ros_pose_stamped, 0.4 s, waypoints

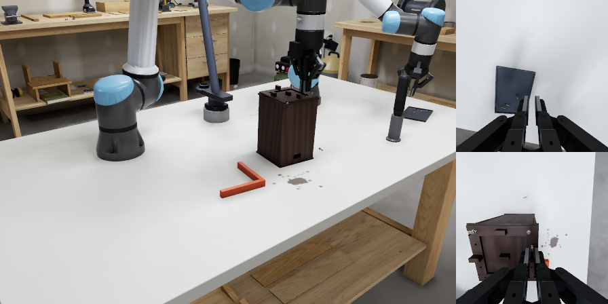R 454 -17 239, 0 0 -100, 99 -14 0, 6. L 432 599 109, -15 6 -99, -87 -49 10, 10. Camera 1212 -871 544, -72 55 -42, 61 79 0
right_pose: {position: {x: 0.4539, y: -0.0174, z: 0.2393}, orientation: {x: -0.756, y: -0.654, z: 0.000, w: 0.001}}
right_gripper: {position: 0.0061}
left_pose: {position: {x: 0.4316, y: 0.5993, z: 0.1087}, orientation: {x: 0.860, y: -0.505, z: -0.078, w: 0.012}}
left_gripper: {position: 0.0100}

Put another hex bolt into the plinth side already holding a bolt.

right_pose: {position: {x: 0.4537, y: -0.0172, z: 0.2390}, orientation: {x: -0.756, y: -0.654, z: 0.000, w: 0.001}}
right_gripper: {position: 0.0069}
left_pose: {position: {x: 0.4461, y: 0.6474, z: 0.0791}, orientation: {x: 0.889, y: -0.439, z: -0.117, w: -0.059}}
